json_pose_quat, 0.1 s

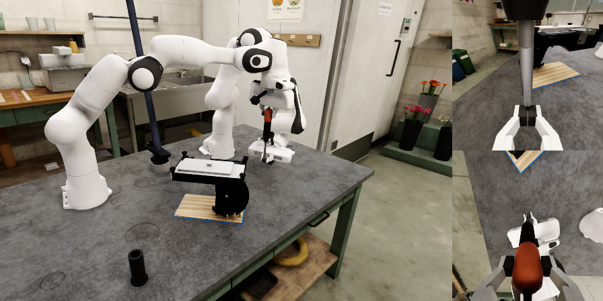R 440 284 343, 0 -4 -100, -100 -5 0, 34. L 436 292 128, 34 -93 -15, -94 -34 -1, 2. Camera 1133 -550 649, -69 60 -41, 65 76 2
{"right": {"position": [0.440, 0.284, 0.343], "rotation": [0.015, 0.725, -0.688, 0.014], "gripper": 0.034}, "left": {"position": [0.436, 0.292, 0.128], "rotation": [0.372, 0.619, -0.437, 0.536], "gripper": 0.002}}

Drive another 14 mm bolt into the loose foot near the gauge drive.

{"right": {"position": [0.440, 0.283, 0.344], "rotation": [0.011, 0.731, -0.682, 0.009], "gripper": 0.000}, "left": {"gripper": 0.000}}
